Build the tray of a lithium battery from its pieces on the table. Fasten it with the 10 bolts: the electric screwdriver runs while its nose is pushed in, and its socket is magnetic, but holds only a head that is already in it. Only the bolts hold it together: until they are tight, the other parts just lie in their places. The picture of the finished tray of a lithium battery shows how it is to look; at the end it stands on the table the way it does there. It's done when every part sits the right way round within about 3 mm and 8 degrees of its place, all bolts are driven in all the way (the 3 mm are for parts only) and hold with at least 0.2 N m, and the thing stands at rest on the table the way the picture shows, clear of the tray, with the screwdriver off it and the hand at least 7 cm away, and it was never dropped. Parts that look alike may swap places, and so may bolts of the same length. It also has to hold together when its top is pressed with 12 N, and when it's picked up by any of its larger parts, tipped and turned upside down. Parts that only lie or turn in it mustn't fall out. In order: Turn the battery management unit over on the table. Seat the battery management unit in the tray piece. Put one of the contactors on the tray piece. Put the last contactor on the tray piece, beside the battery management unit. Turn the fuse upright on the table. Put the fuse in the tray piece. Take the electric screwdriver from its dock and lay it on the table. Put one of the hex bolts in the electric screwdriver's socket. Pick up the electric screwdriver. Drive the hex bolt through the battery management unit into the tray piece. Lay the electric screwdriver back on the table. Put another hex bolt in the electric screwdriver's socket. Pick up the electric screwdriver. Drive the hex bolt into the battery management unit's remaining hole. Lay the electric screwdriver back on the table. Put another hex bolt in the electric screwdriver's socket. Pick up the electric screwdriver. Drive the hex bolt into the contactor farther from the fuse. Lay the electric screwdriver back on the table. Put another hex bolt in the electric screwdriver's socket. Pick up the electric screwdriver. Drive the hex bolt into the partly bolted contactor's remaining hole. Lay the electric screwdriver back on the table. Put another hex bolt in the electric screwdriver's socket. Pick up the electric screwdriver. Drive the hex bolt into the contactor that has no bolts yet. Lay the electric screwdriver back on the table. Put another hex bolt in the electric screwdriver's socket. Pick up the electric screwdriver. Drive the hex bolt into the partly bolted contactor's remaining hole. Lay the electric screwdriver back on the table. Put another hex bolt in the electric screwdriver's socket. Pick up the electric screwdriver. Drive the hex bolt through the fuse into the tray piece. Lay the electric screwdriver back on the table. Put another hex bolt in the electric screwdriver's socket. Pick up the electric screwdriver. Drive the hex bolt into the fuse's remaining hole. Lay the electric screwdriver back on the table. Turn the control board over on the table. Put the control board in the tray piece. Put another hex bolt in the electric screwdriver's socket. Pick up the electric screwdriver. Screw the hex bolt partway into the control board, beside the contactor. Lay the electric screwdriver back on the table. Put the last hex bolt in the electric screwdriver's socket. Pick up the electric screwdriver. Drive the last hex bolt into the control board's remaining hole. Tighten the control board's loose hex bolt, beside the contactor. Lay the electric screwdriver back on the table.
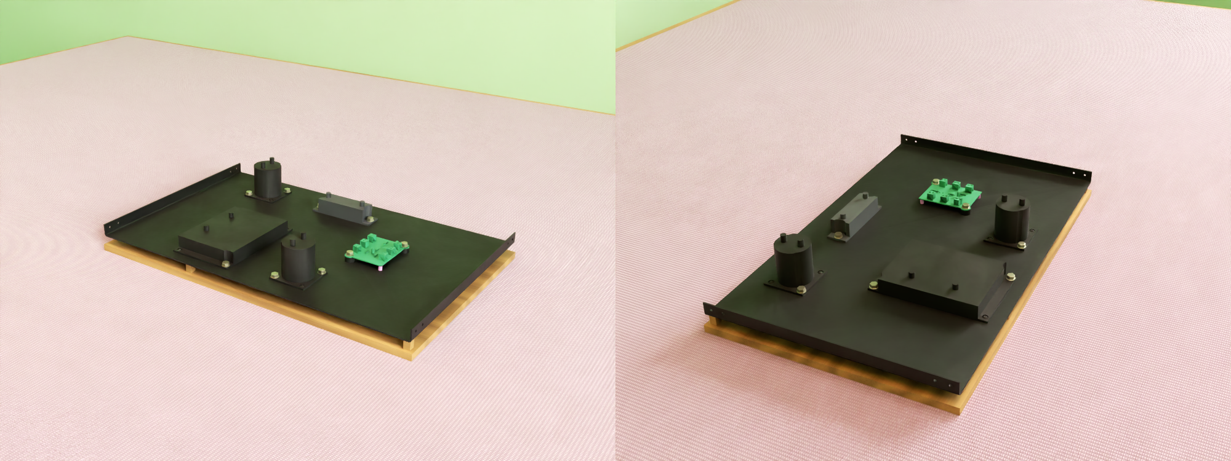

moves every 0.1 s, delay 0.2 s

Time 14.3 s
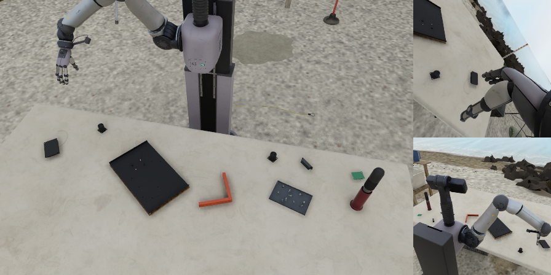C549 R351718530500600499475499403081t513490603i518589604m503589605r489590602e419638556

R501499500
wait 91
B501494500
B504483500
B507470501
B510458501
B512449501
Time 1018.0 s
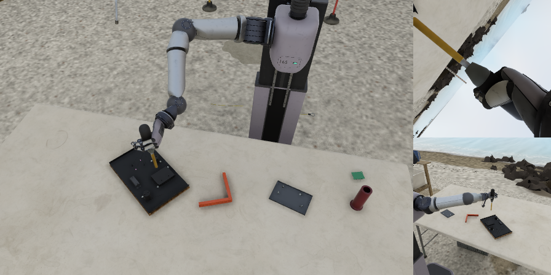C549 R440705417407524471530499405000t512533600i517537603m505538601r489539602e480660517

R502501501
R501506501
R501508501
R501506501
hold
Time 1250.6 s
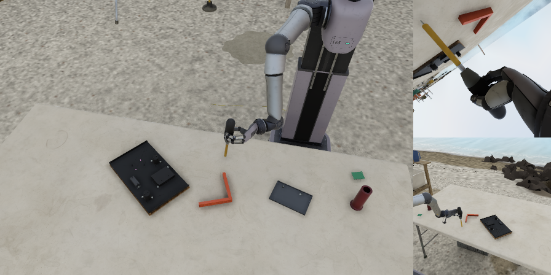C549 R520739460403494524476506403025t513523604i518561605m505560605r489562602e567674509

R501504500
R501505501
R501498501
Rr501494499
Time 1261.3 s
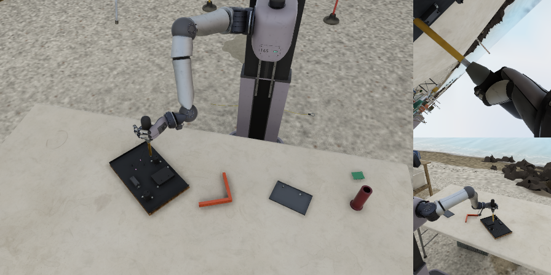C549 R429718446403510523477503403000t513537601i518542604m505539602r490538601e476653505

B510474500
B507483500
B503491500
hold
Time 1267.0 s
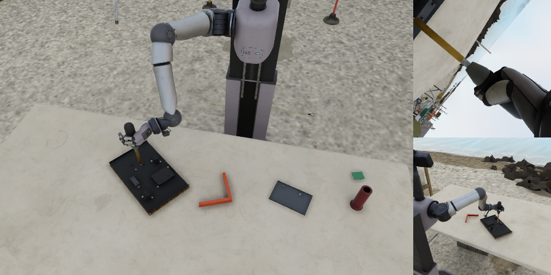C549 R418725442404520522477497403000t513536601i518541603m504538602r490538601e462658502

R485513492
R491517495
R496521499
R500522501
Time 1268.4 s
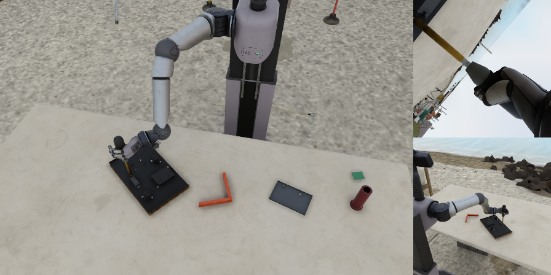C549 R410736438404519522477497403000t513536601i518541603m504538602r490537601e465669498

R501503501
R501503501
R501502501
hold
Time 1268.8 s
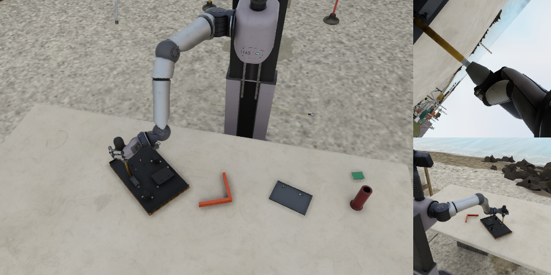C549 R409737438404519522477498403000t513536601i518541603m504538602r490537600e465670497

R502500501
hold
hold
R501498501
Rr500499500
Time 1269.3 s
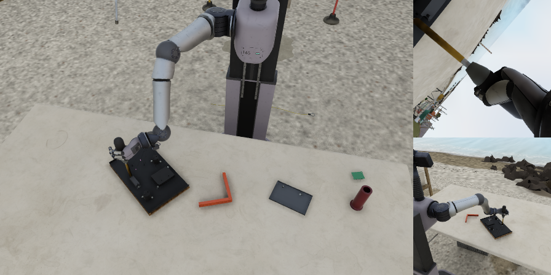C549 R409738438404519522477497403000t513536601i518541603m504538602r490537600e465671497

hold
hold
hold
hold
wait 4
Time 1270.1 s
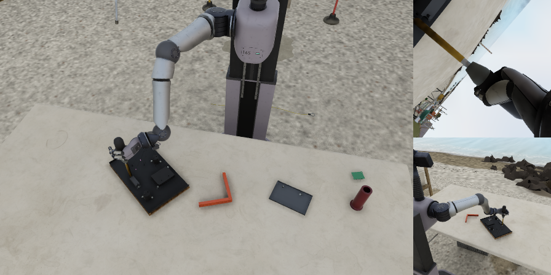C549 R409738438404519522477497403000t513536601i518541603m504538602r490538601e465671497

hold
hold
hold
hold
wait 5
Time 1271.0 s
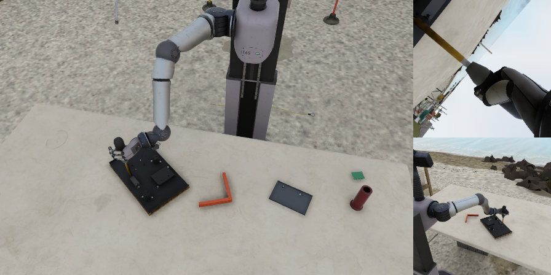C549 R409738438404519522477497403000t513536601i518541603m504538602r490538601e465671497

Ri498477484
R502496500
R502493500
R501492500t506522489i498477485
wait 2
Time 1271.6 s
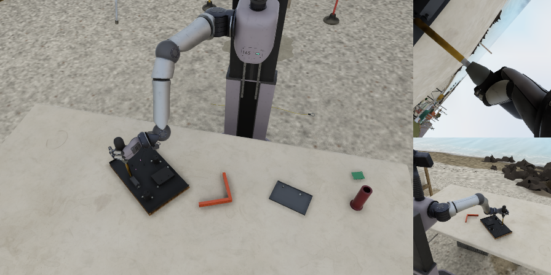C549 R409737437404519522477497403000t513536601i517540603m504538602r490538601e465670497

hold
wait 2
R502498501
hold
hold
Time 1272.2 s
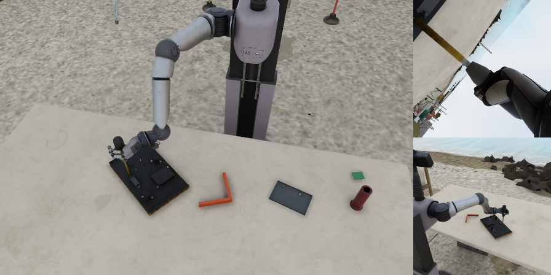C549 R409736438404519522477497403000t513536601i518541603m504538602r490538601e465669498

hold
hold
hold
hold
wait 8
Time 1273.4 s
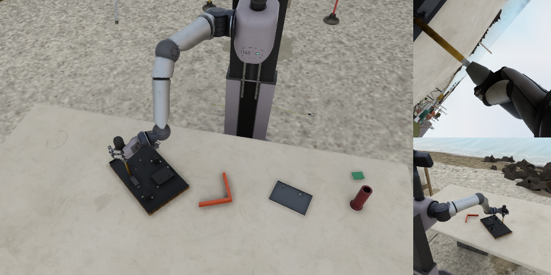C549 R409736438404519522477497403000t513536601i518541603m504538602r490538601e465669497

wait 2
R502498500
R503499498
R503500497
R504500496
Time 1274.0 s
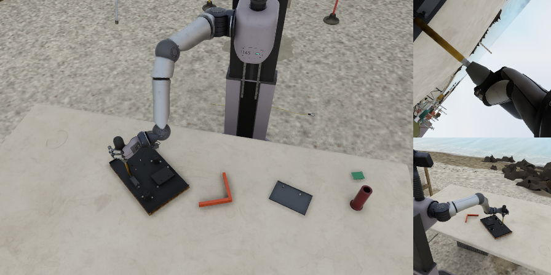C549 R409736437404519522477497403000t513536601i518541603m504538602r490538601e465670497

hold
hold
hold
hold
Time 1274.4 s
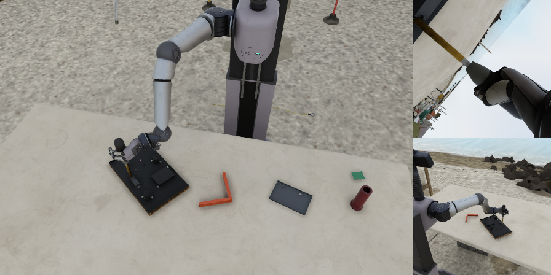C549 R410737436404519522477497403000t513536601i518541603m504538602r490538601e466671497

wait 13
R501499500
R501500500
R502501501
hold
hold
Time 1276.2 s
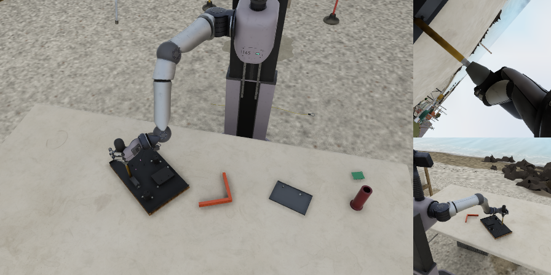C549 R410737436404519522477497403000t513536601i518541603m504538602r490538601e466671496

R502499501
hold
hold
hold
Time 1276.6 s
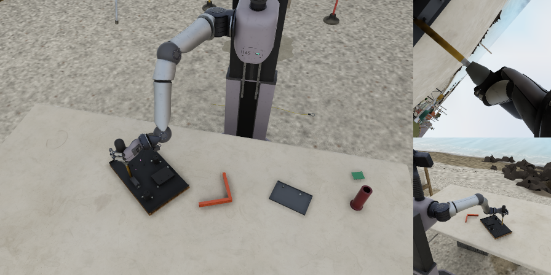C549 R410738436404519522477497403000t513536601i518541603m504538602r490537601e466671496

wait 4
R501499501
R501501501
R501503501
R501504501
R502506501
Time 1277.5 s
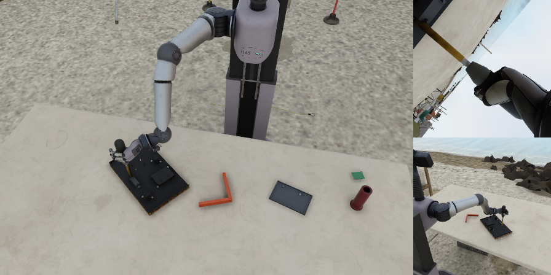C549 R410739436404519522477497403000t513536601i518541603m504538602r490537601e466672496

Rt507522489
hold
hold
hold
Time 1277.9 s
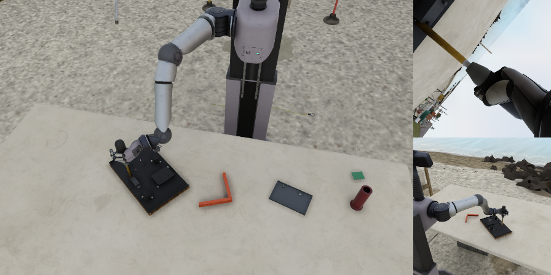C549 R410739436404520522477497403000t513536601i517541603m504538602r490537601e467673496

hold
R501503501
hold
R501504501
